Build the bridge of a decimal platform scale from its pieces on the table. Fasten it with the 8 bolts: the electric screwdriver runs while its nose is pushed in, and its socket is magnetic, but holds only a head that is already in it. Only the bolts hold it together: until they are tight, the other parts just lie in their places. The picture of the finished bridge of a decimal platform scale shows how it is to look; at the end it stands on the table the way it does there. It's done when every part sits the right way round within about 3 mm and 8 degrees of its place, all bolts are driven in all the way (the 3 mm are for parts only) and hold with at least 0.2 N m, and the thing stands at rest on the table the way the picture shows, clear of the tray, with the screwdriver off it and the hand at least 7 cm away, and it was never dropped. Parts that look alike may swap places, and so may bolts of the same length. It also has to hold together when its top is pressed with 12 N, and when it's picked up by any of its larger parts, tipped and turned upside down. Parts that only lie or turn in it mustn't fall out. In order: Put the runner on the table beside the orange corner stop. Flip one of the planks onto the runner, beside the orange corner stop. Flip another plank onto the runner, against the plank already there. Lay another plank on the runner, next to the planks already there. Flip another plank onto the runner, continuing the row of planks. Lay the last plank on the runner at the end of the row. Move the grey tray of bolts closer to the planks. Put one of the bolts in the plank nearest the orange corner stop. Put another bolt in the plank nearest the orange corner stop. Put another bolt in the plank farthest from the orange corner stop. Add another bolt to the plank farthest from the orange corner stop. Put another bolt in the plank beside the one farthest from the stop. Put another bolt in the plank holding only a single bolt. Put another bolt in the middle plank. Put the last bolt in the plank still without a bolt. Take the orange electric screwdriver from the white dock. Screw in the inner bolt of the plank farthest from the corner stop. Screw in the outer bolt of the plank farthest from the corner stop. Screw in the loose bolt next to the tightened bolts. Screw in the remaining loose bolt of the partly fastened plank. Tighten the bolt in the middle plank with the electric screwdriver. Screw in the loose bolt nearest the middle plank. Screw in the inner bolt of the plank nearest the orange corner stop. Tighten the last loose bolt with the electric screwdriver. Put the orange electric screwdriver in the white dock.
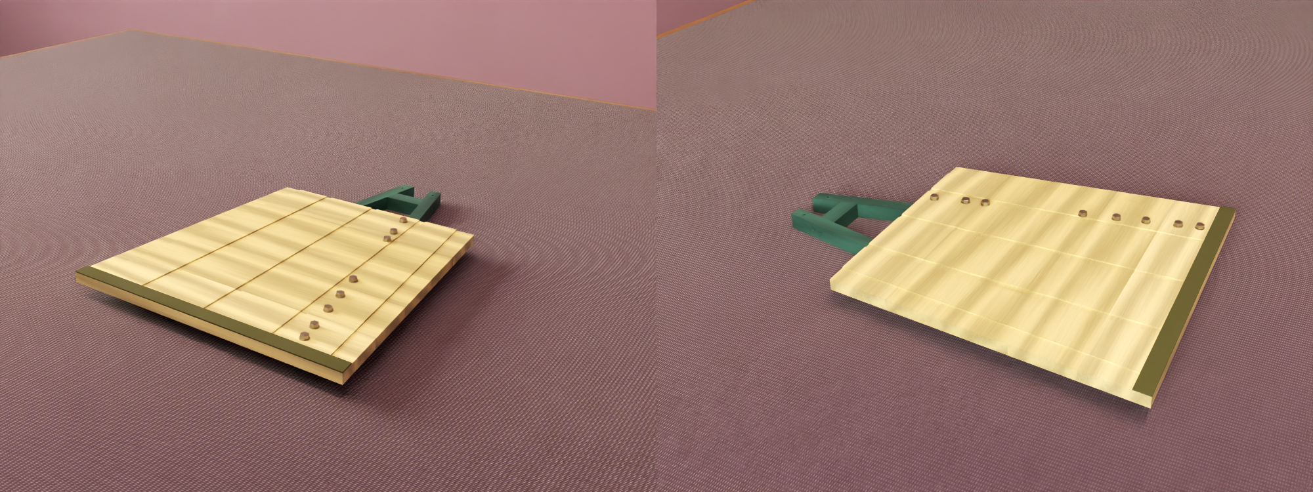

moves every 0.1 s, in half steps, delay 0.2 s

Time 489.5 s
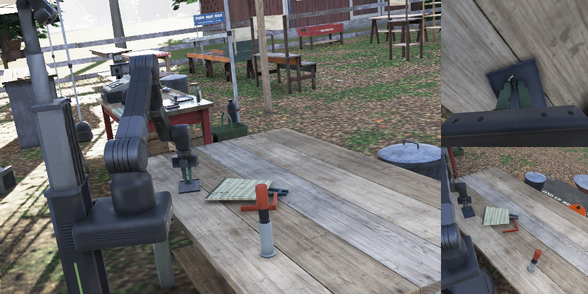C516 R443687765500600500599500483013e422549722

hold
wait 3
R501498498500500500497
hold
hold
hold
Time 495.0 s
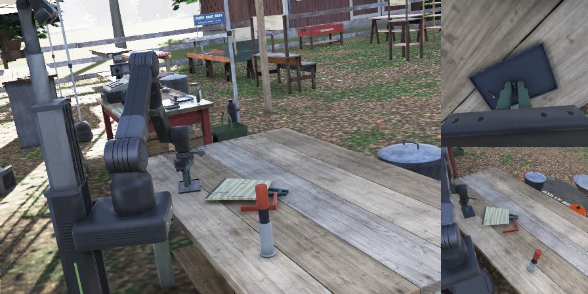C516 R443687758499600501473501404011e422546720

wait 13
R503494499
R505474498501500503500
R512458495503500508500
R525466490506500521500
R534482490507500530503
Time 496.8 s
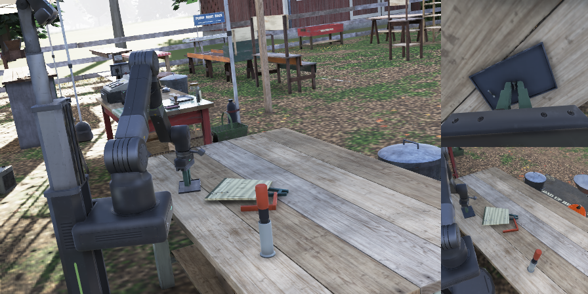C516 R443685758499600501473501404011e422545719

R529492494510500534500
R518494495510500534500
R509494495507500535500
R506494496509498536503
R506494496509500536497
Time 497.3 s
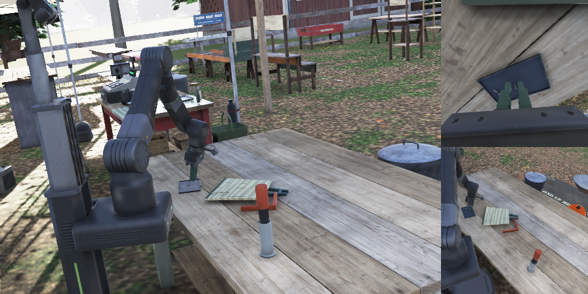C516 R450680756474596509472501404011e437543714

R506494496510500534500
R505492498510500534500
R504492495507500535500
R506492496507500535500
R506494496509500531500
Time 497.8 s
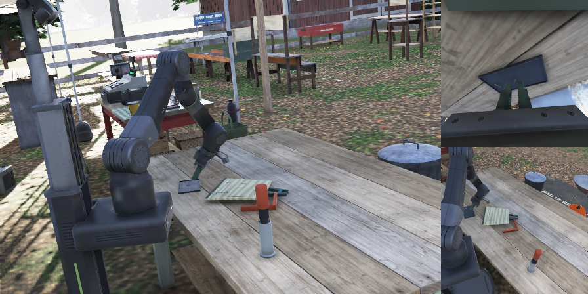C516 R451679756445582517473501404011e452549712

R504508497508500524500
R502518496506500516503
R501514498
hold
R496498498500500500497
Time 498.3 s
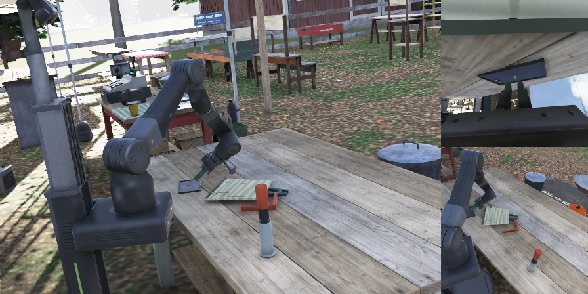C516 R453680755427565522473501404011e463558713

hold
R499500497
hold
hold
hold
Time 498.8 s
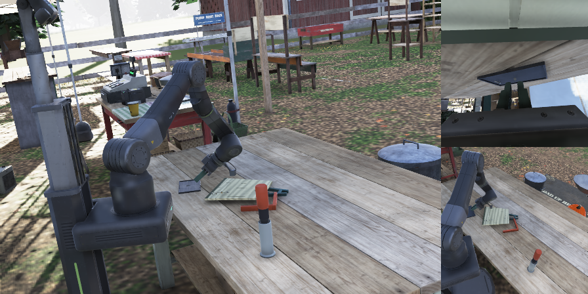C516 R453681755426564522473501404011e464559713

hold
R498498499500500500503
hold
hold
hold
R499498497500500500497
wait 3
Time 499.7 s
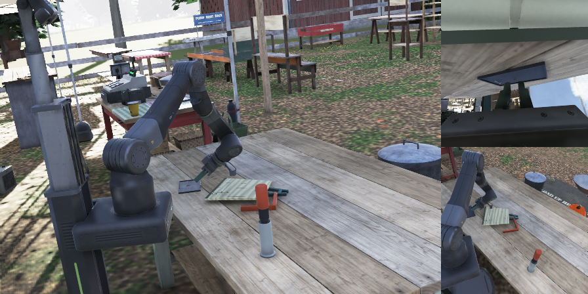C516 R453680755426564521473501404014e464559713

hold
hold
hold
R498498499500500500503
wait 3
R499498497501500498497
hold
R498498499500500500500
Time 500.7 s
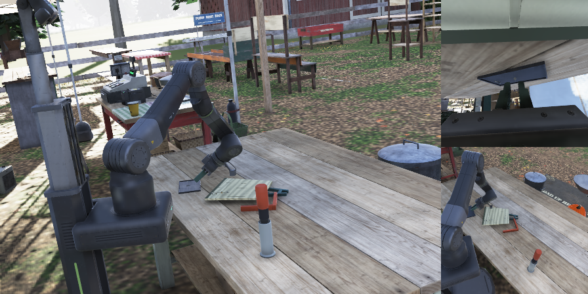C516 R453680755426564521473500404014e464559713

R498500499500500500497
hold
R499498497
hold
hold
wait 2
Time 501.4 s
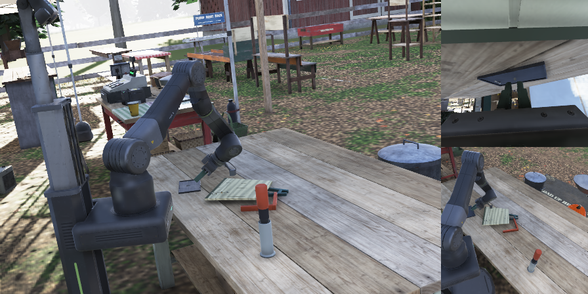C516 R453680755426564522473501404010e464559713

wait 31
R488502501
R473508505
R463512508
R460514509
R465514507
R476512504
R487510500
